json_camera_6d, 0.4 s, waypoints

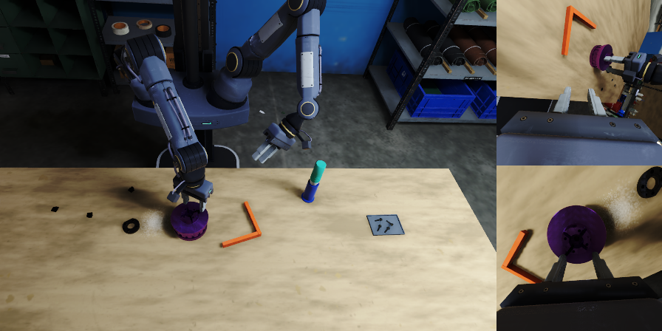R -171 122 1052, -9 64 77, -90 -38 21, 50. L 38 -26 1100, -68 68 29, -56 -22 -80, 32. Base. Camera 987, 8 -63 -77
{"right": {"position": [-0.171, 0.122, 1.052], "rotation": [-0.424, 0.672, -0.607, -0.902, -0.378, 0.211], "gripper": 0.050}, "left": {"position": [0.038, -0.026, 1.100], "rotation": [0.479, 0.703, -0.526, -0.561, -0.216, -0.799], "gripper": 0.032}, "base": [0.000, 0.000, 0.000]}

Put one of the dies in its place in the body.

{"right": {"position": [-0.185, 0.125, 1.049], "rotation": [-0.395, 0.683, -0.614, -0.914, -0.357, 0.191], "gripper": 0.050}, "left": {"position": [0.038, -0.026, 1.100], "rotation": [0.479, 0.703, -0.526, -0.561, -0.216, -0.799], "gripper": 0.032}, "base": [0.000, 0.000, 0.000]}
